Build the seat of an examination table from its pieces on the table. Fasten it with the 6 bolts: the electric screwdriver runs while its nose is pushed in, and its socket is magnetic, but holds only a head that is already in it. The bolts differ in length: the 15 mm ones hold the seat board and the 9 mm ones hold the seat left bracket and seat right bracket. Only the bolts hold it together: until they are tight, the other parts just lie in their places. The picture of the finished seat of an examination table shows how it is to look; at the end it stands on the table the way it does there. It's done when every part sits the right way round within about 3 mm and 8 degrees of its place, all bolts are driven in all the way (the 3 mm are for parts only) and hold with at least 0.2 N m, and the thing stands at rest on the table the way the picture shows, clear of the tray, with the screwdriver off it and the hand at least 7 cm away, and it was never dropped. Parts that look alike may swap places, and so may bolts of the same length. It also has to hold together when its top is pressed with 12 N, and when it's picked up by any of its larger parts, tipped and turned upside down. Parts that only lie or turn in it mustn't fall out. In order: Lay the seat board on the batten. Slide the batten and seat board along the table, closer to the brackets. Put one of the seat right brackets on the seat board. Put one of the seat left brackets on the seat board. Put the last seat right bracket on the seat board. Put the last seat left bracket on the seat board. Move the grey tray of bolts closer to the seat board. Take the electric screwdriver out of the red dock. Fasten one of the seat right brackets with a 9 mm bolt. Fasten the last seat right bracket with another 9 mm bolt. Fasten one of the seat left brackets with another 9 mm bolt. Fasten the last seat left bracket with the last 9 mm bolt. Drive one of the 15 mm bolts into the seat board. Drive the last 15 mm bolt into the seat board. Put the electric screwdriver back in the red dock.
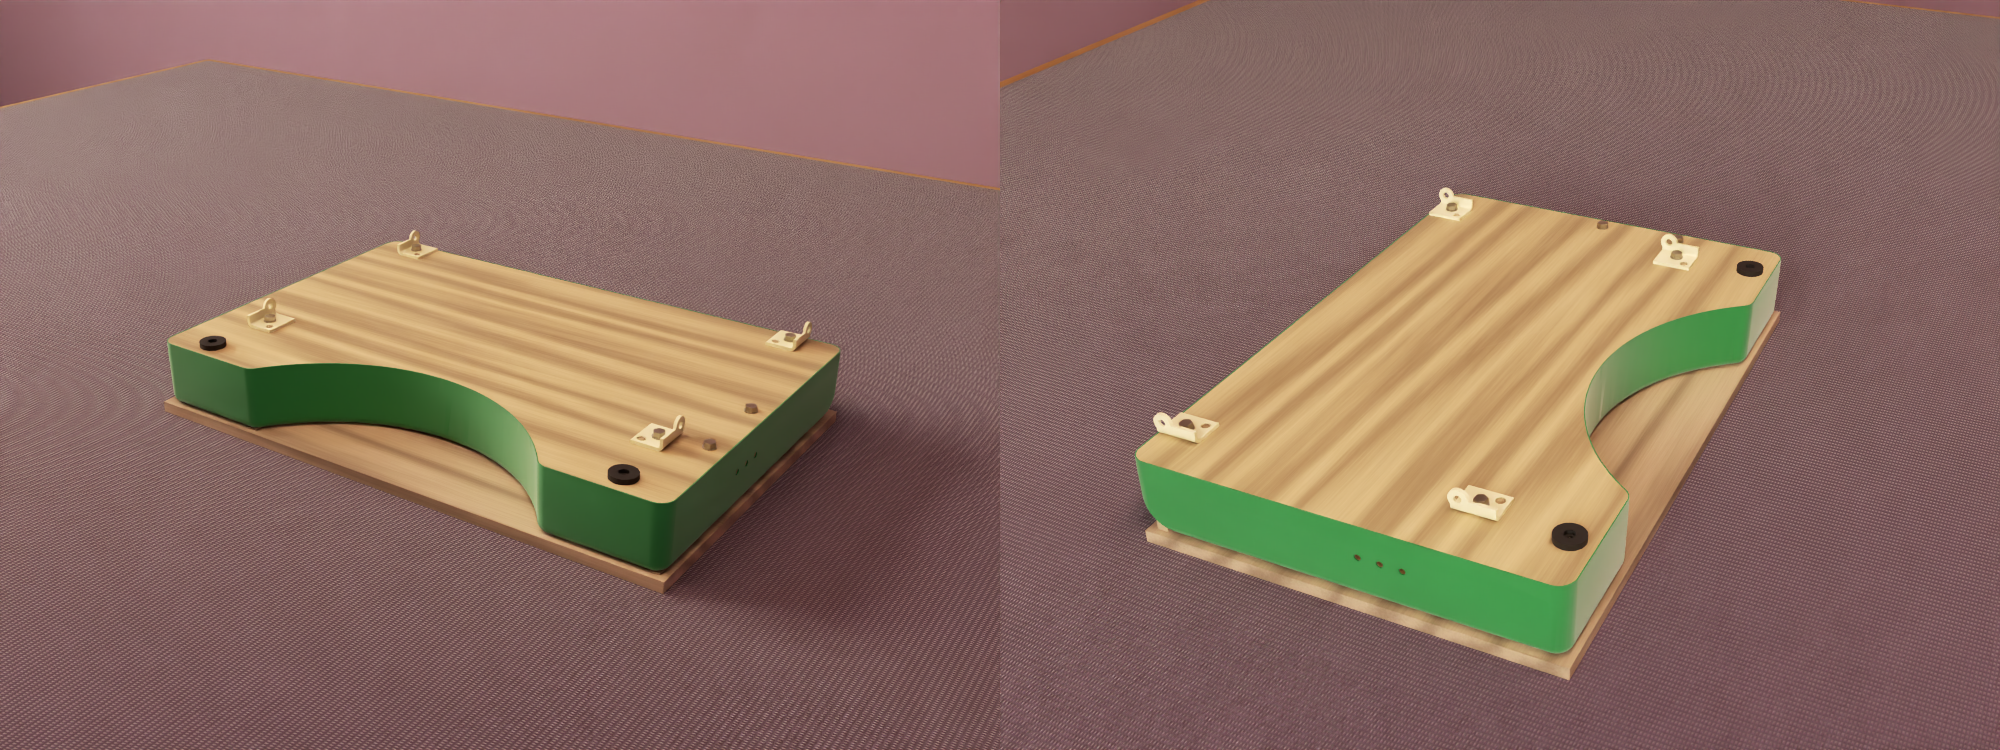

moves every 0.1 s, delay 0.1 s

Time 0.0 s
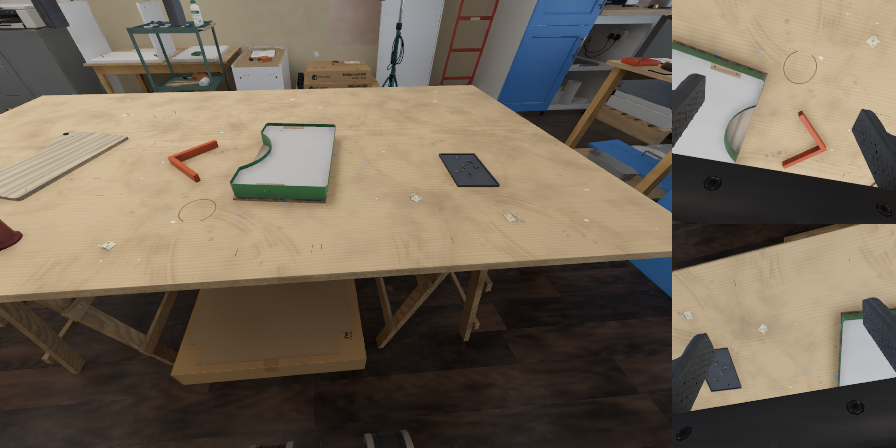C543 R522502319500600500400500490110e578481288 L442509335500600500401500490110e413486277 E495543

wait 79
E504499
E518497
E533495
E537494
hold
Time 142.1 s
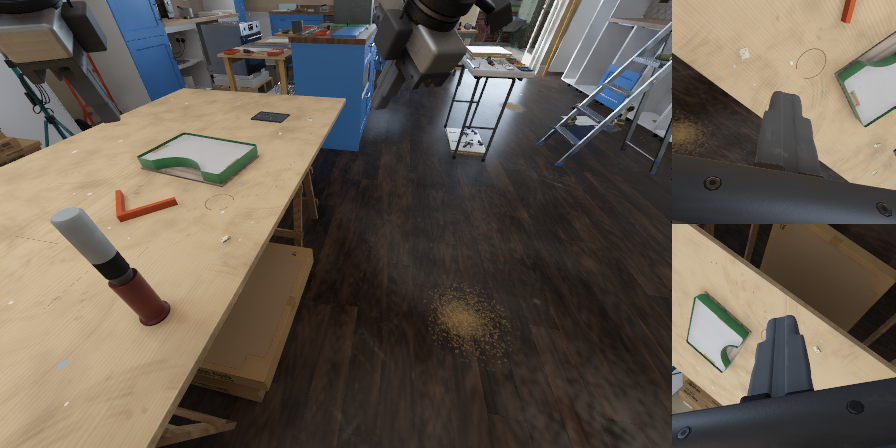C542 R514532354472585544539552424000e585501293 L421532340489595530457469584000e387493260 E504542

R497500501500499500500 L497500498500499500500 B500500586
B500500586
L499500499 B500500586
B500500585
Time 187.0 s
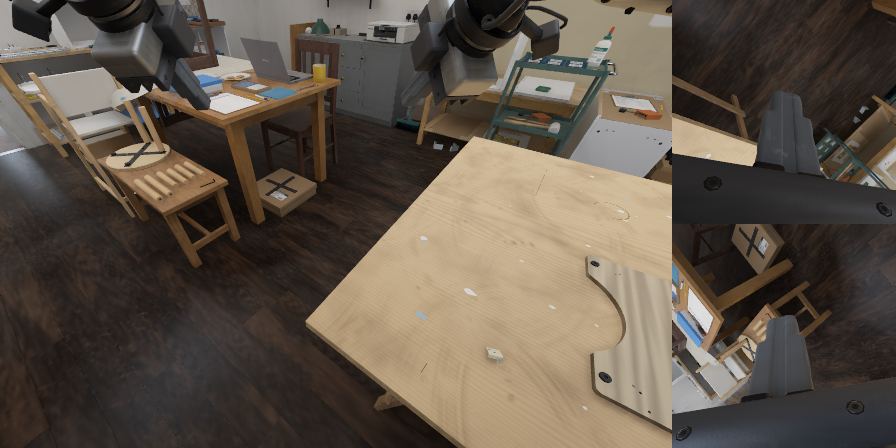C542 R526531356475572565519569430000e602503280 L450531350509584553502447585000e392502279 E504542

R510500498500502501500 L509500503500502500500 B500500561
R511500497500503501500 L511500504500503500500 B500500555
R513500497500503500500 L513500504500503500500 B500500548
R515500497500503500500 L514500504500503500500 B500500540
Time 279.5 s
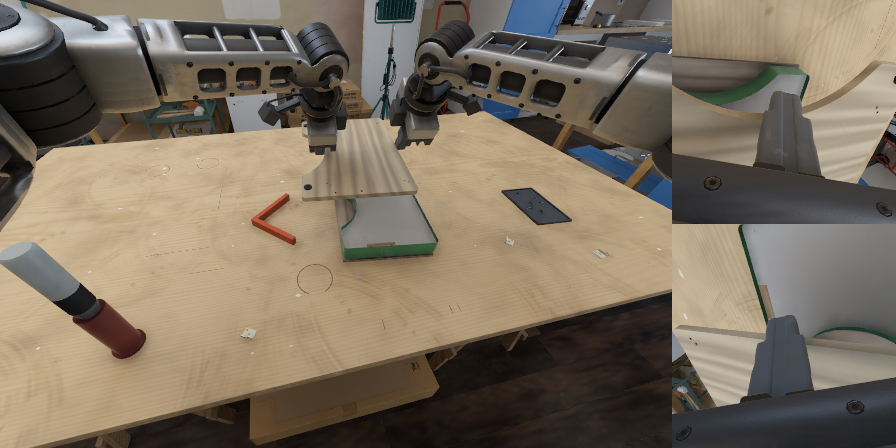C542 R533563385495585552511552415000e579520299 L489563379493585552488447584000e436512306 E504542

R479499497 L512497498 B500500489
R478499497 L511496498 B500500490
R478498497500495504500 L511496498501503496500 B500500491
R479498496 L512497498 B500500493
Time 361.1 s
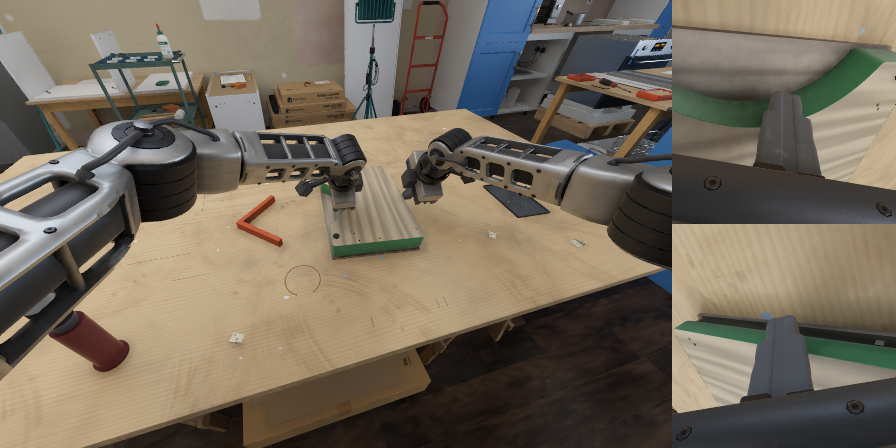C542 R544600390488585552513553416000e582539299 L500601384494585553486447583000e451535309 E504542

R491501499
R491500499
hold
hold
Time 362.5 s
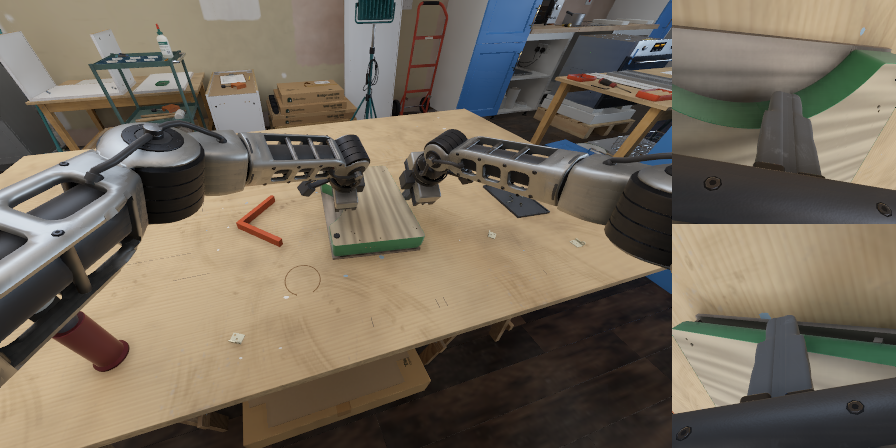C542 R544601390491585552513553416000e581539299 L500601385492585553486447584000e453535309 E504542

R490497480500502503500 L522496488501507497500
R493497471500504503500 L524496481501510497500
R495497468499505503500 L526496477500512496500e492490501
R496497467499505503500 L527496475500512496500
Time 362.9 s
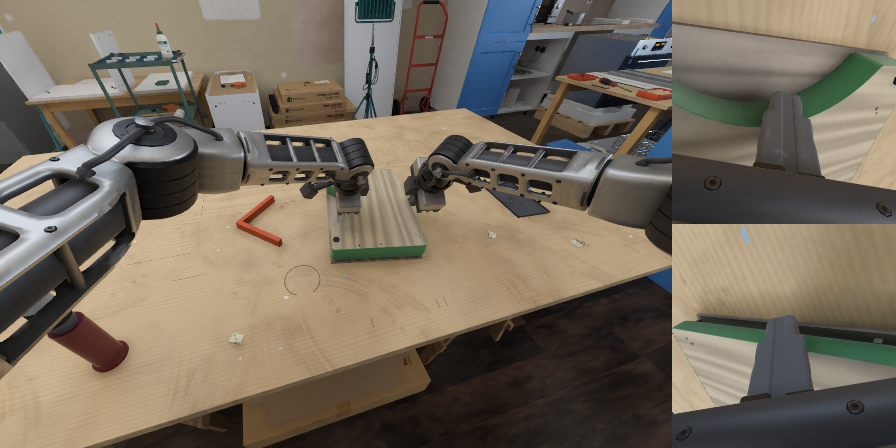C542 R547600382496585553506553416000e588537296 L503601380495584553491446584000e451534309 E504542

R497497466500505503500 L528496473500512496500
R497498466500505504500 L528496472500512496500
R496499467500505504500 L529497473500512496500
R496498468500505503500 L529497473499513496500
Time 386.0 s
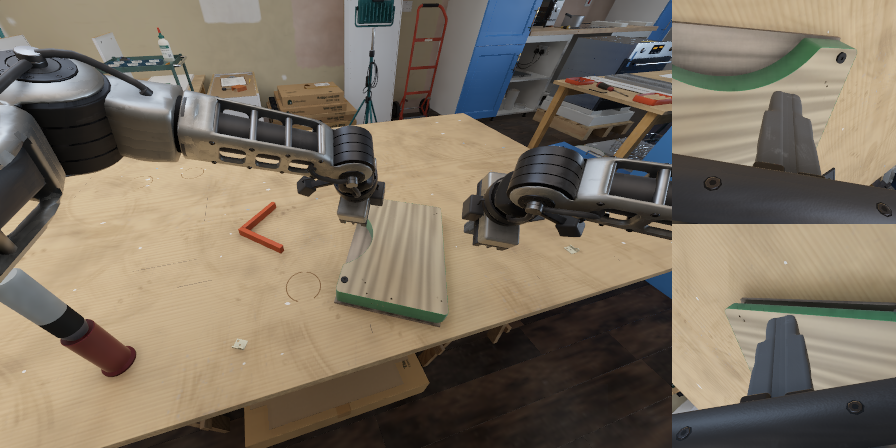C542 R565587345509585552480553418000e617535273 L513587357516585551519447583000e438521308 E504542

R500482500e500481500 L500482500
R500490500 L500490500
hold
hold
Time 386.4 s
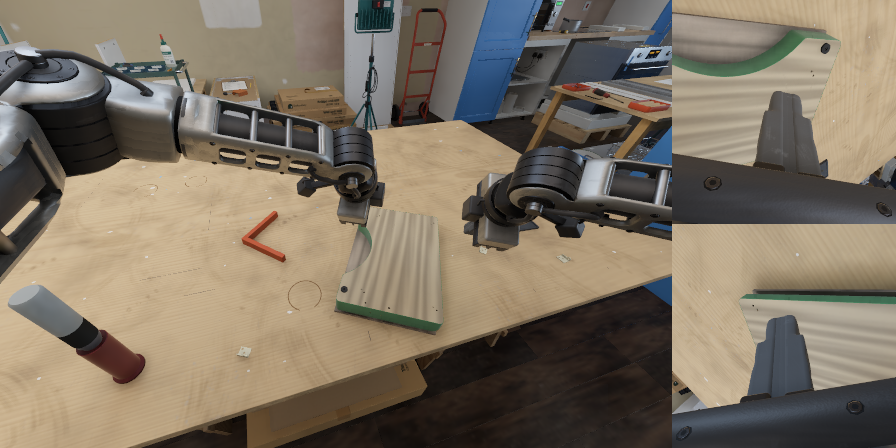C542 R564587345509585552480553417000e617533273 L513587357516585550519447583000e438520308 E504542

hold
hold
L500500500
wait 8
R499500500 B500500503
R495500502500499500500 L495500501500499500500 B500500512
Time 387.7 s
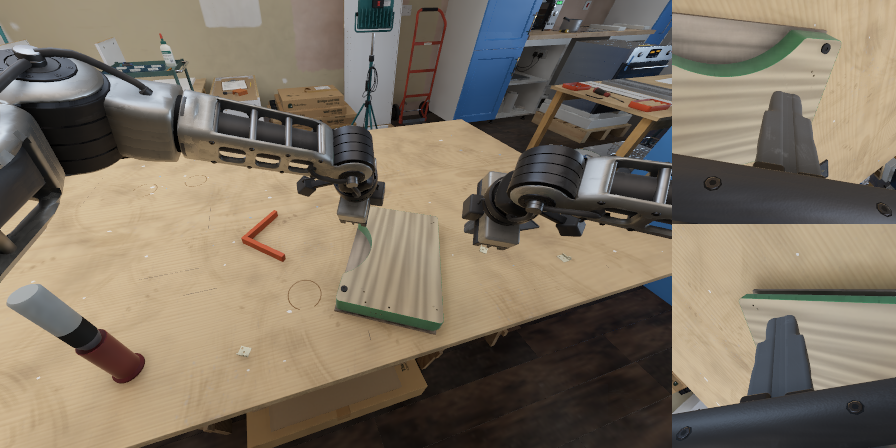C542 R564587345509585552480553417000e617533273 L513587357516585551519447583000e438520308 E504542

R488500506500497500500 L486500501500497500500 B500500527
R479500511500495500500 L476500502500495500500 B500500542
R473500513500494500500 L471500502500494500500 B500500554
R473500512500495500500 L472500502500494500500 B500500563
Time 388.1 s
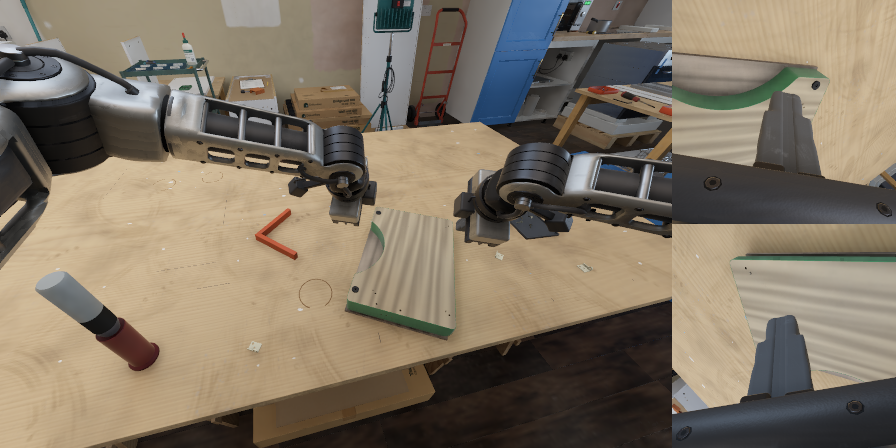C542 R559587347506585553484553417000e614533276 L507587357514585551516447583000e434520307 E504542

R477499509500495500500 L477500501500495500500 B500500569
R483499506500496500500 L482500500500496500500 B500500573
R489499504 L488500499 B500500572
R495500502501499500500 B500500568
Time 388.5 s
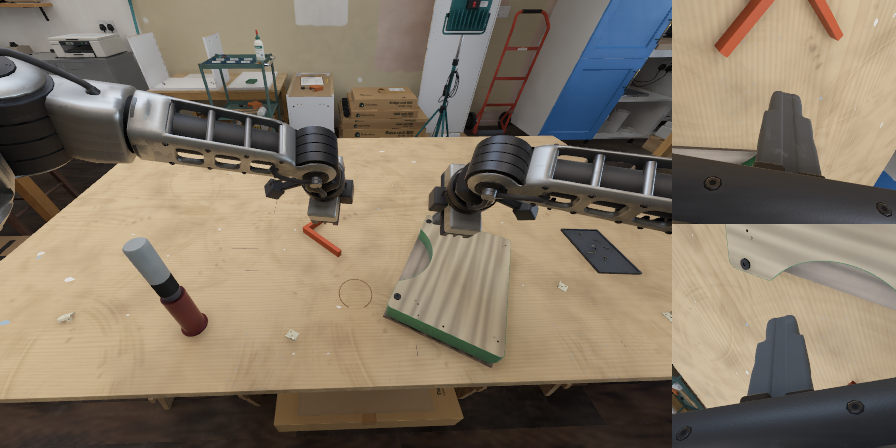C542 R550587351503585553490552416000e608534283 L497587358510585552510447584000e426519306 E504542

R503500499501500500500 L503500500 B500500561
R510500496500502500500 L510500501500502500500e509497502 B500500552
R516500494500503500500 L517500500500503500500 B500500539
R521500491500504500500 L523499499500505500500 B500500525
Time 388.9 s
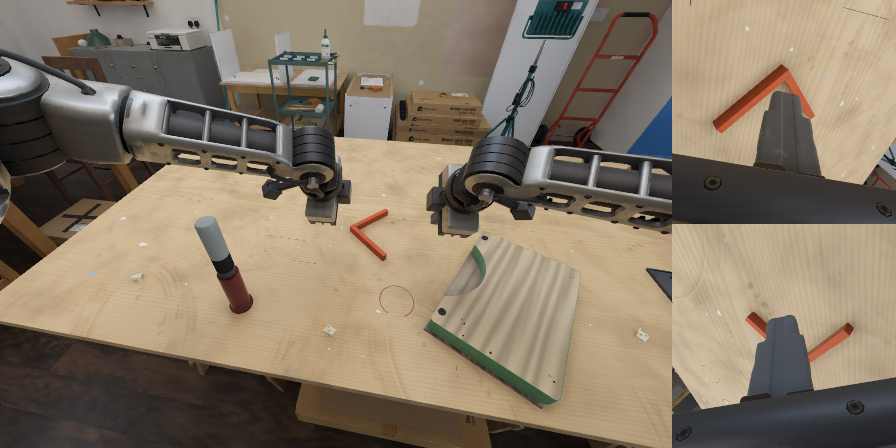C542 R550587351503585553489553416000e609534282 L498587358511585552510447584000e427519306 E504542

R527500488500506500500e515497483 L529500498500506500500 B500500511
R527500487500506500500 L529500498500506500500
R522500489500505500500 L524500498500505500500
R514500493500504500500 L515500499500503500500
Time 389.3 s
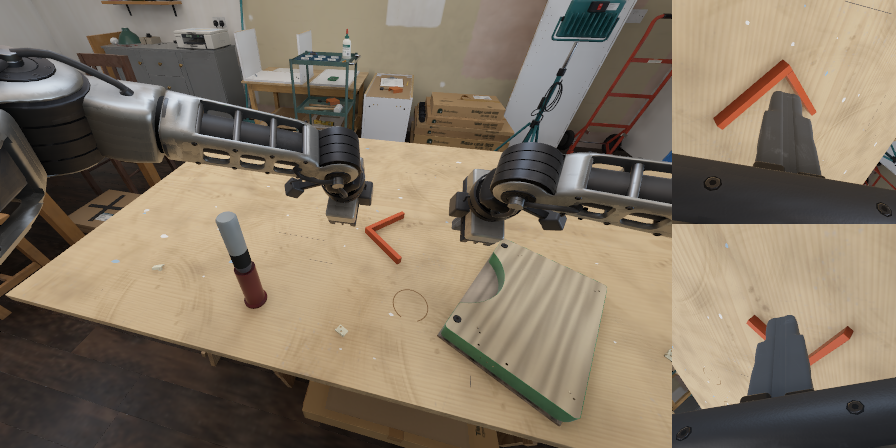C542 R562587346508585553482553417000e616534274 L510587357515585551518447583000e436520308 E504542

R507500497 L507500500
hold
hold
hold
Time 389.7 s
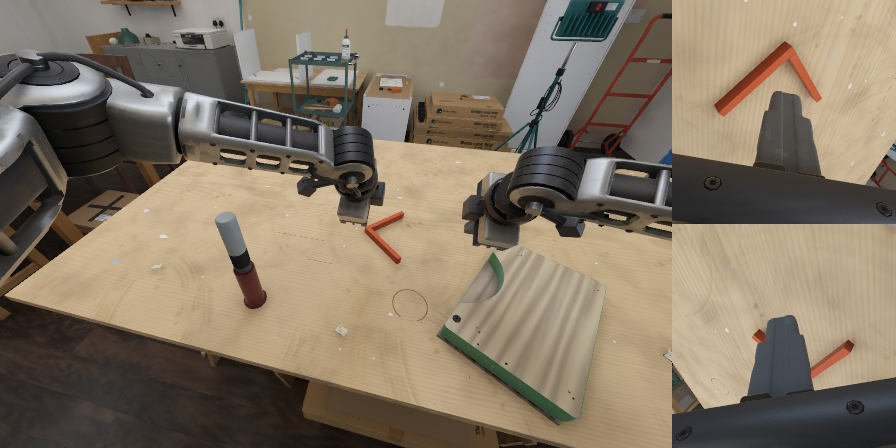C542 R565587345509585552480553418000e617534273 L513587357516585551519447583000e438521308 E504542

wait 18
L498500500
L491501501498498499500
L481503503497496498500
L468504505495493498500
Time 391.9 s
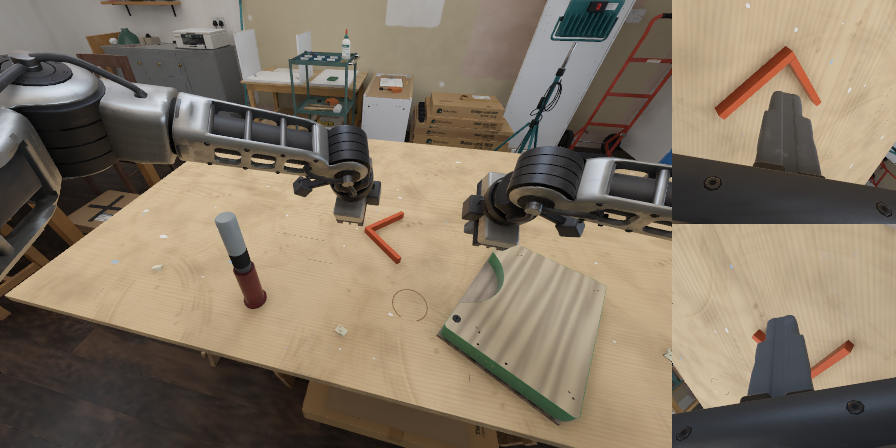C542 R564587345509585552480553418000e617534273 L510587358516585549517448584000e436521308 E504542

L459504507493491497500
L453504507492490497500
L449505506492489497500e466501490
L447507505492489497500
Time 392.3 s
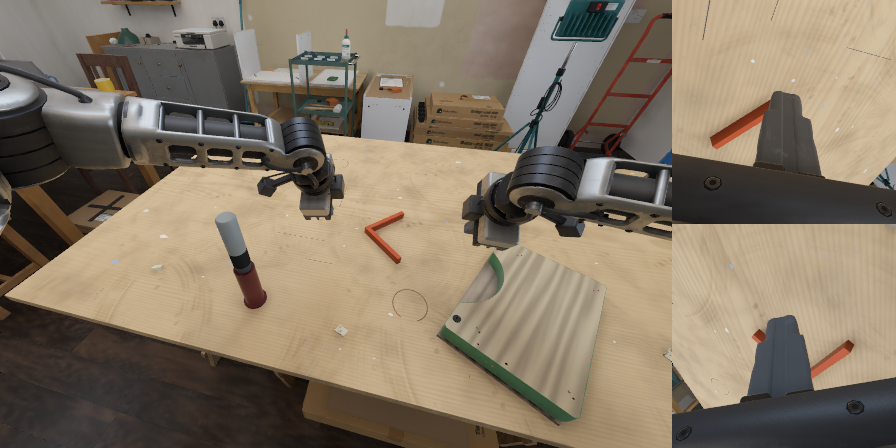C542 R565587345509585552480553418000e617534273 L492589360514589543503457590000e424522305 E504542

L447507505492489497514
L447506504492488498506
L447505503492488498503
L448505501492488498500e475500485
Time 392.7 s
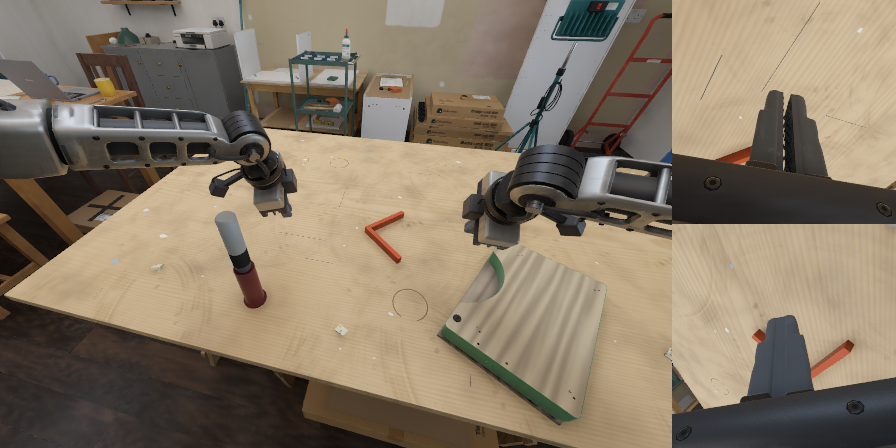C542 R564587345509585552480553418000e617533273 L466592361511594533483469594006e406524298 E504542

L448505499492488499504
L448504497492488499500
L447505495492487499506
L447505492493487500500
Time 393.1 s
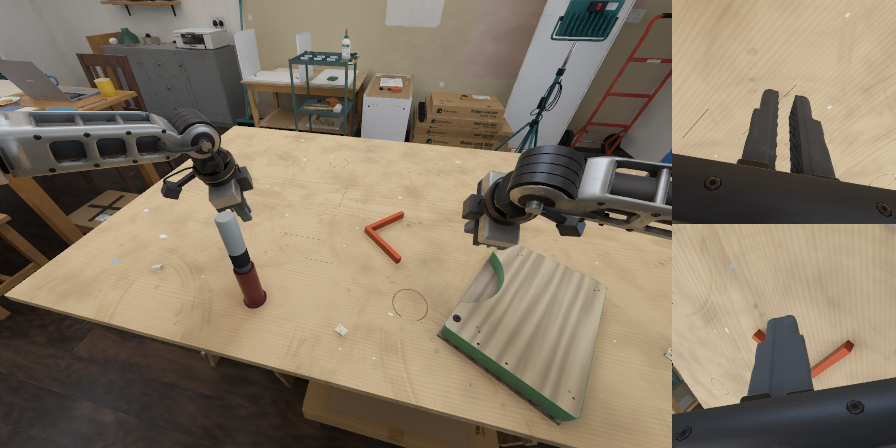C542 R565587345509585552480553418000e617534273 L443594360508597523465481592016e397525291 E504542

L449505489493488500507
L450505486493488500500
L450505485493488501508
L450505485493487501500
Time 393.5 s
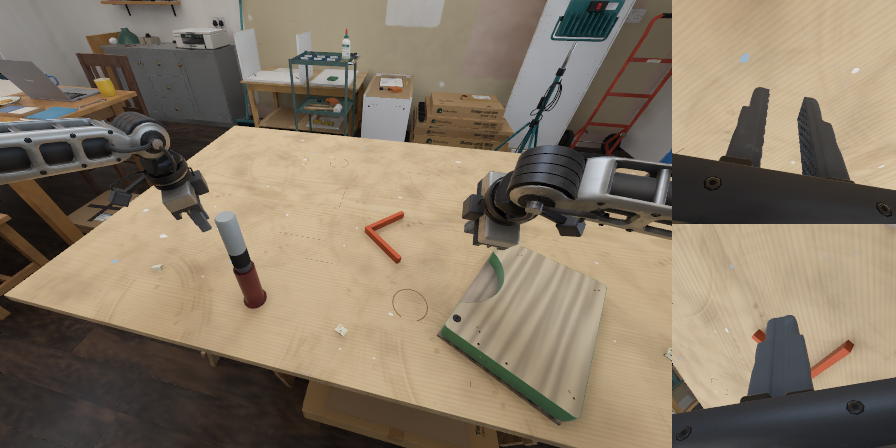C542 R565587345509585552480553418000e617534273 L424596355505599516451489586031e390526284 E504542

L451504484493487501508e487499484
L450504483493488501500
L452505483493488502505
L457510485494489502500
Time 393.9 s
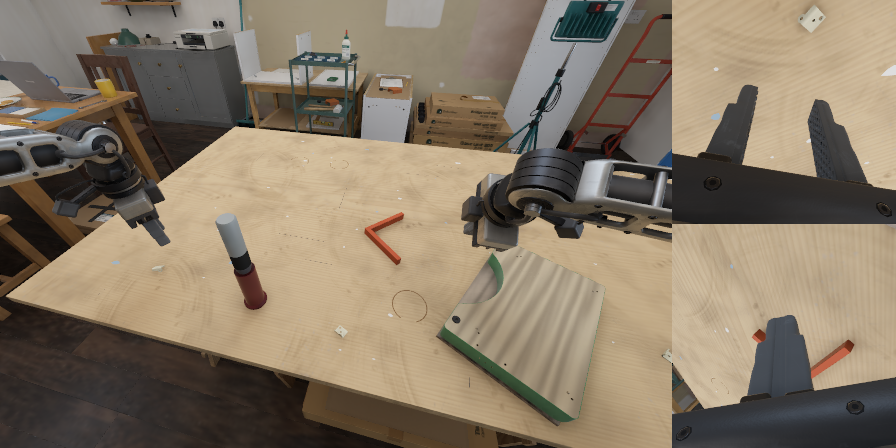C542 R564588345509585552480553418000e617534273 L402599347502600506435497576044e384528277 E504542

L466513488496492502500
L480515492498495501500
L492515497
L498510500
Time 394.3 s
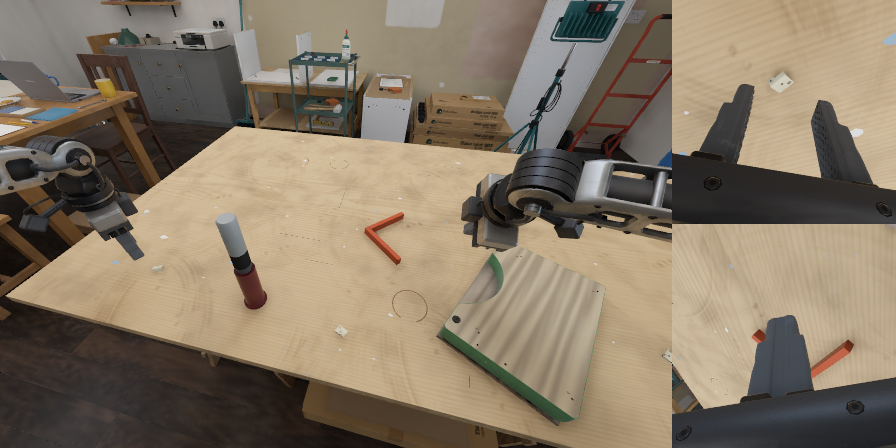C542 R565588345509585552480553418000e617534273 L390604343500600501428500569044e382530273 E504542

hold
hold
hold
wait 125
L500500500500501500500
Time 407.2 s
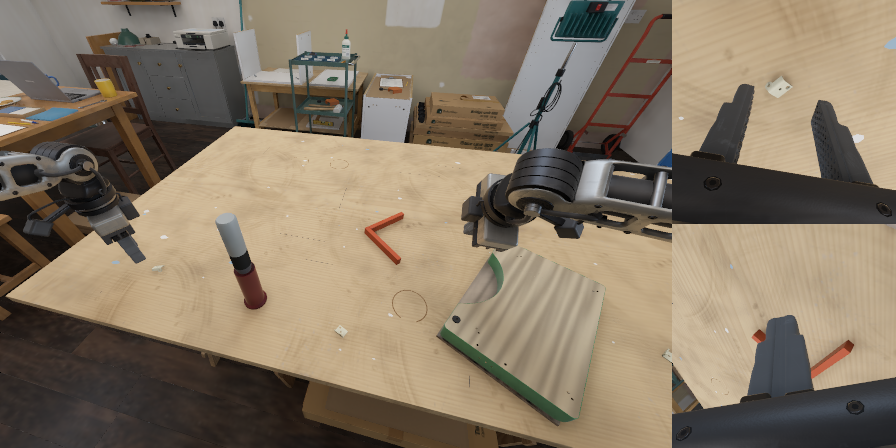C542 R564588345509585552480553418000e617534273 L390606343500600501428499569044e382531273 E504542

L500502500502508501500
L501503500505516501503
L501504499509524503500
L501504500511529504495
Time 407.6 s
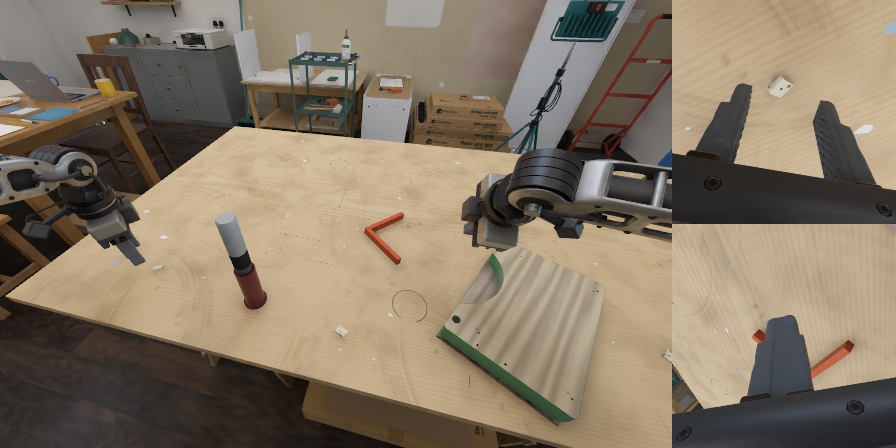C542 R564588345509585552480553418000e617534273 L390607343499600506440495580047e381531272 E504542

L502505499511532506500
L502505499511532508500
L502505499511532509500
L502505499511532510497
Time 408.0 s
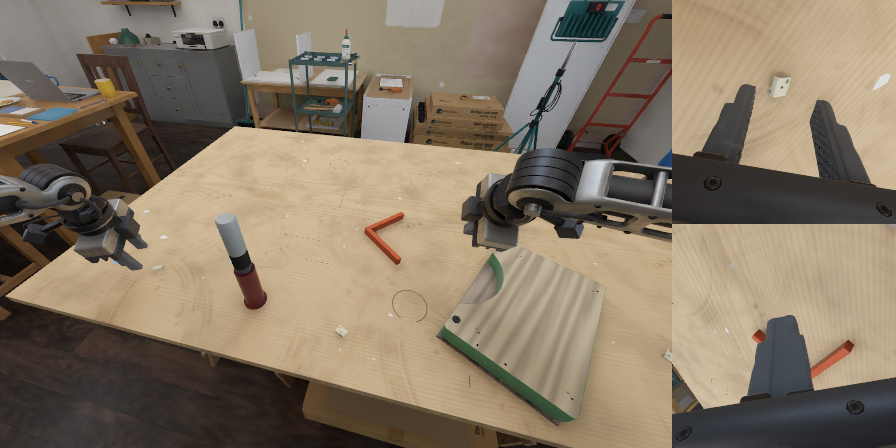C542 R564588345509585552480553418000e617534273 L391609342495597524484476596042e377532264 E504542

L502505499511531512507
L502504499511531513500
L502504499510530515500
L502504499510529516500
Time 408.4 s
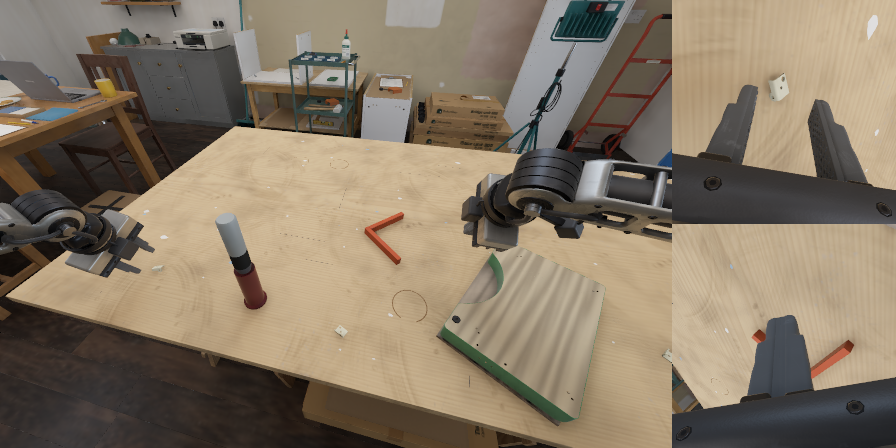C542 R565588345509585552480553418000e617534273 L392611342492590544541463583039e374533255 E504542

L502504499510528517500
L501504499510528518496
L502504499509527520500
L502503498509526521500
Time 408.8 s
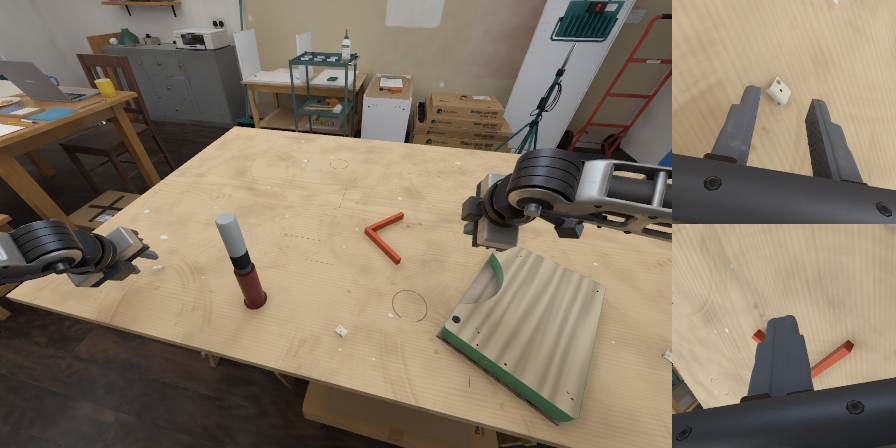C542 R565588345509585552480553418000e617534273 L393613342491581557576468557035e373534252 E504542

L502503498509525522500
L502502498509522521500
L502501499506513513500
L500500500502504505500
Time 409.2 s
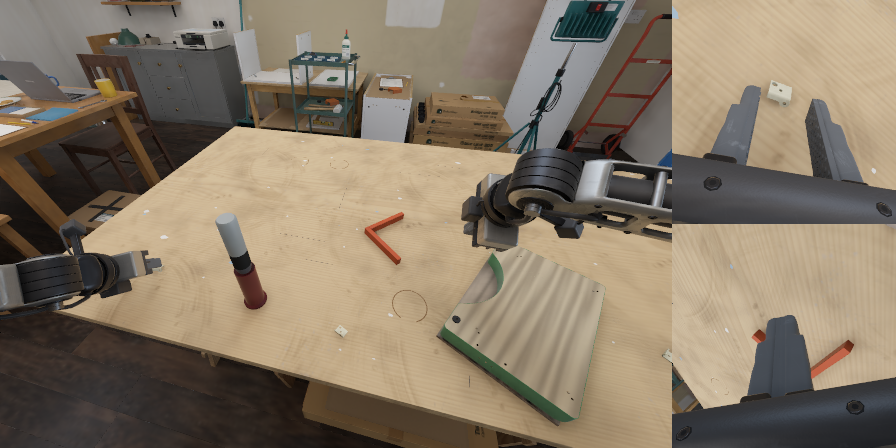C542 R565588345509585552480553418000e617534273 L394614341489571570597491524035e372535249 E504542

Le500505497
hold
hold
hold
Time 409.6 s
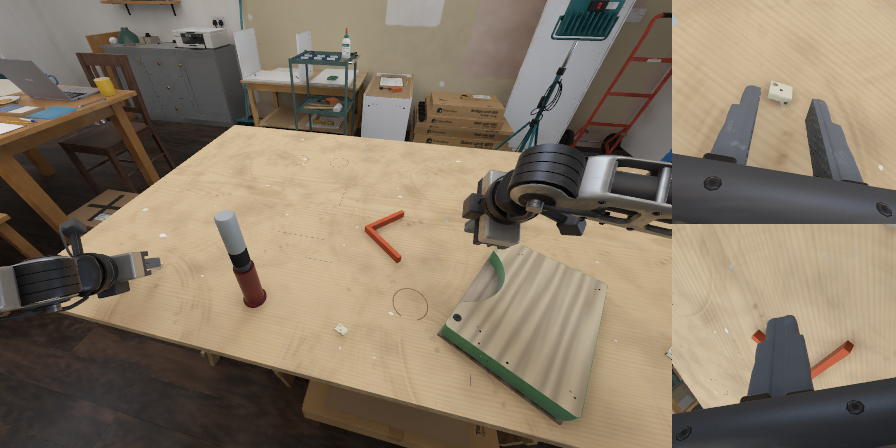C542 R564586345509585552480553418000e617533273 L394612341489570571597492523035e372535248 E504542

Le500504497
Re500498500
Le500504497
hold
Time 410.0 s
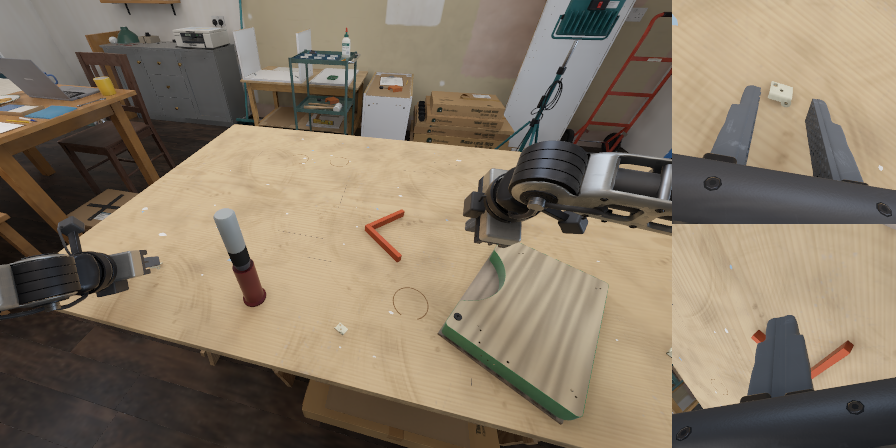C542 R565585345509585552480553418000e617533273 L394612341489570571597492523035e372535247 E504542

hold
Le501503497
Re500496500
Le501505496
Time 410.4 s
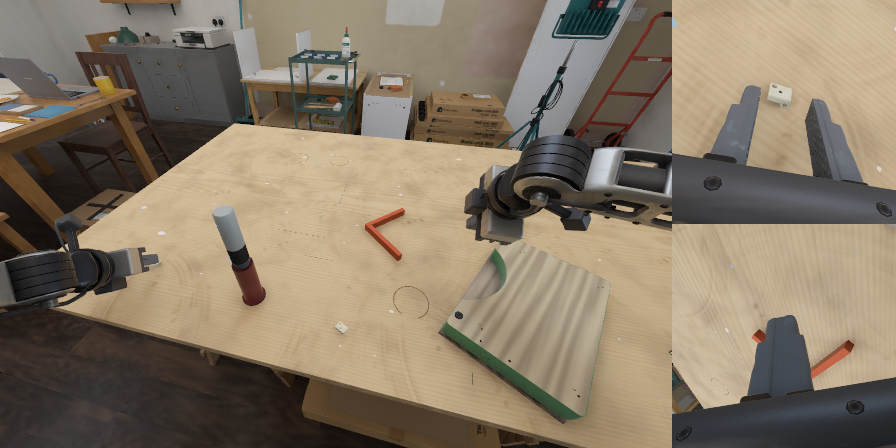C542 R565584345509585552480553418000e617531273 L394610341489570571597492523035e372535246 E504542

Re500497500
Le501506496
hold
Le502506495
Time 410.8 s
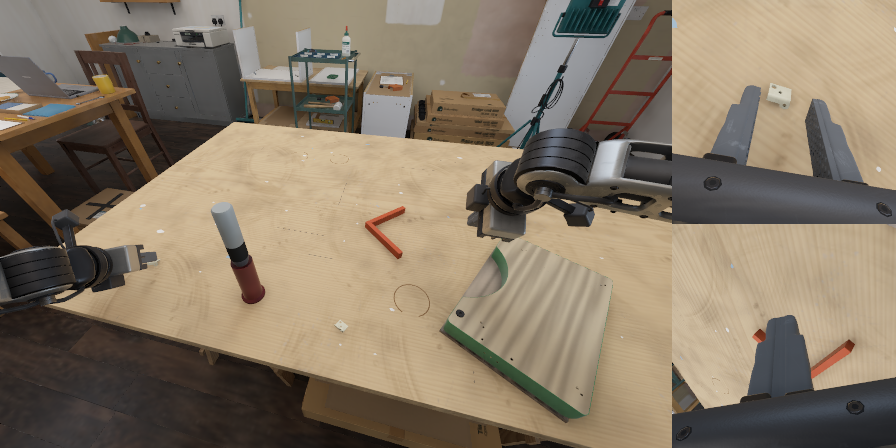C542 R565582345509585552480553418000e617529273 L394608341489570571597492523035e372534246 E504542

Re500496500 Le502506495
Le502508495
Le503507494
Re500499501 Le504509493
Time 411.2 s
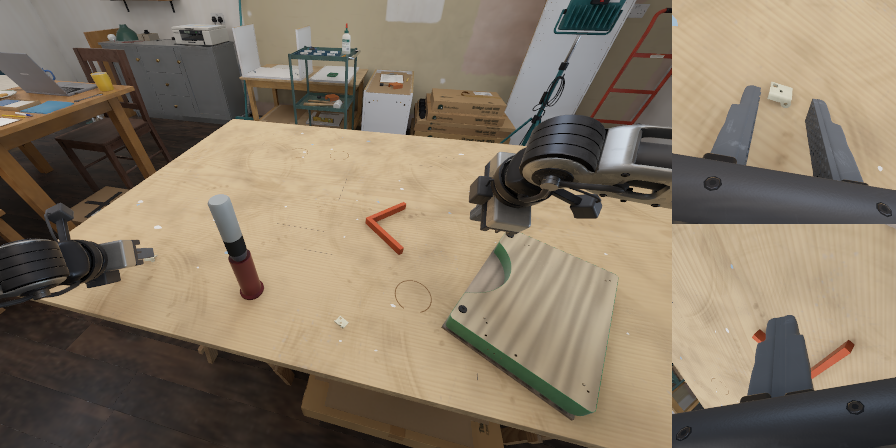C542 R565578345509585552480553418000e617525273 L394604341489570571597492523035e372533244 E504542

Le505511492
Re501497501 Le506514491
Le508517489
Le511524485
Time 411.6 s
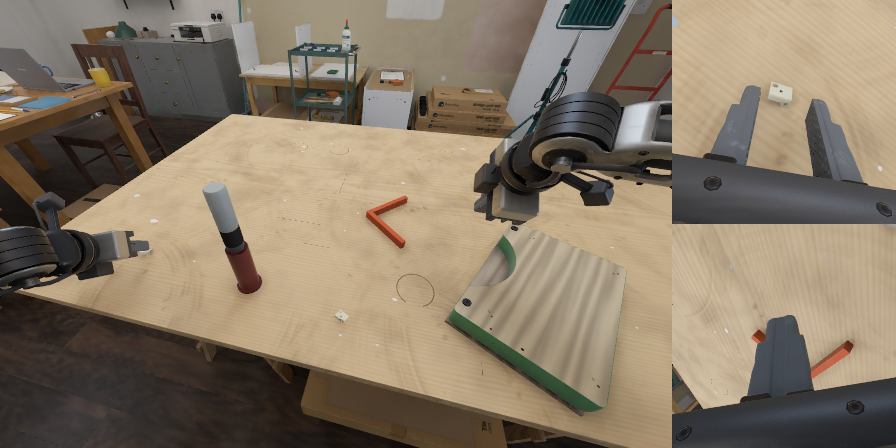C542 R565573345509585552480553418000e616521272 L394599341489570571597492523035e371533242 E504542

Le514536480
Le519549475
Le524562470
L500501500501502502503e528570466
L501502500502506506500e528571464
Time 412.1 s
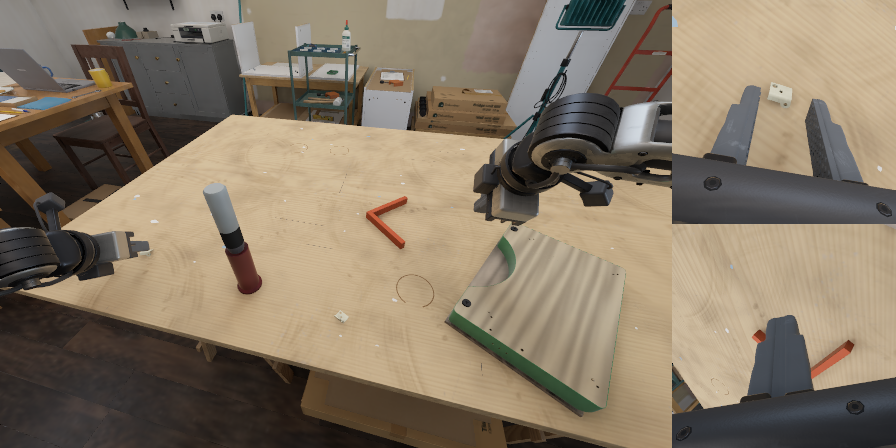C542 R565574345509585552480553418000e616520272 L394600341489570571597492523035e371533242 E504542

Re502500502 L502502500503509510496e528570462
Re502496503 L506498501503509508500e528565465
Re503496504 Le529553473
Re504498505 Le529545481
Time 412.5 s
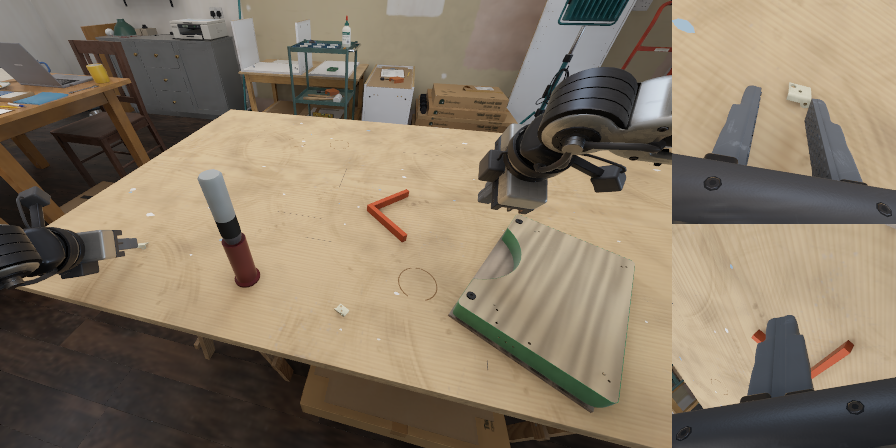C542 R565568345509585552480553418000e616516271 L390595339487568573598498519034e371534237 E504542

Re504499505 Le529539487
Re504499505 Le529531490
Re504499505 Le528525491
Re504499505 Le528523491
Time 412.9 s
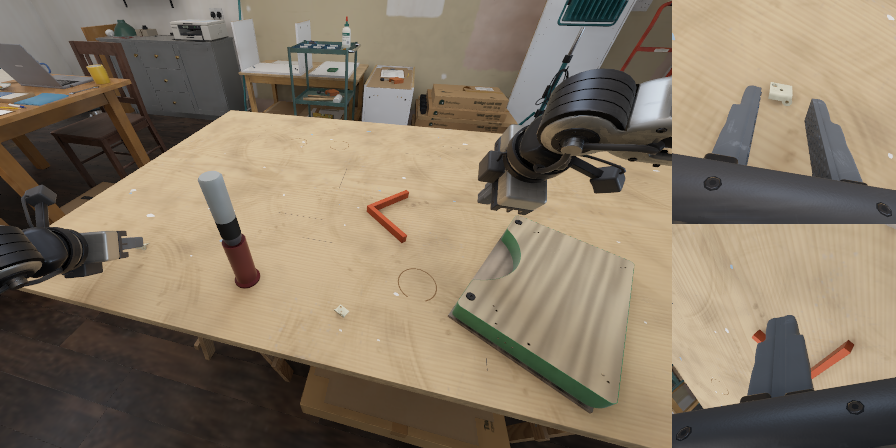C542 R565569345509585552480553418000e616516272 L394595340491566574599499514034e371540235 E504542

Re504499505 Le528523491
Re504499505 Le528523491
Re504499505 Le528523491
hold
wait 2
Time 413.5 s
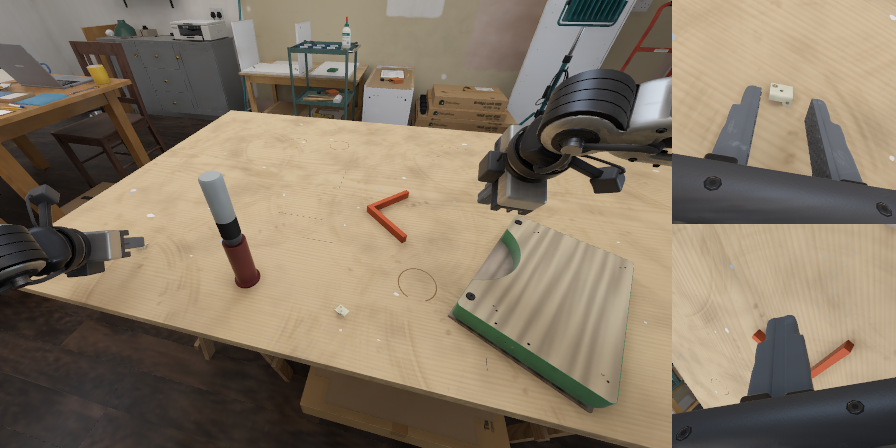C542 R565569345509585552480553418000e616516272 L394595341489567574599500515034e371538236 E504542

hold
hold
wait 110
L500501501
L499504504
